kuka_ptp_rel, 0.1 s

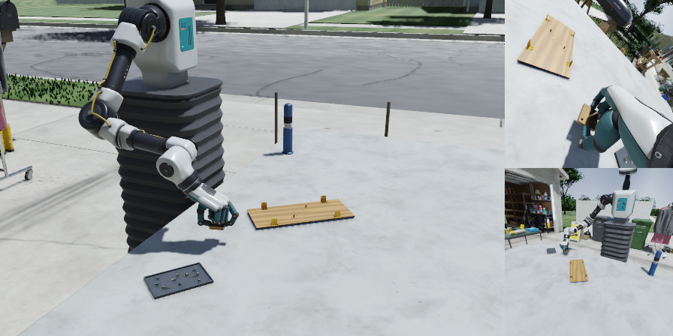R joints -8 40 93 51 -46 -19, 403 -427 43, 3 1 -100, 96 26 3, 22, tips 16 22 106, 17 72 107, 6 45 63, -10 43 56, -22 42 51. Torso joints 430. Base. Camera 1028 -1511 692, -40 84 -35, 91 42 -1

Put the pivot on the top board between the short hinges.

PTP_REL {A1 1.97, A2 -2.64, A3 -0.13, A4 -1.60, A5 -2.16, A6 -1.50}
GRIP(6.5)
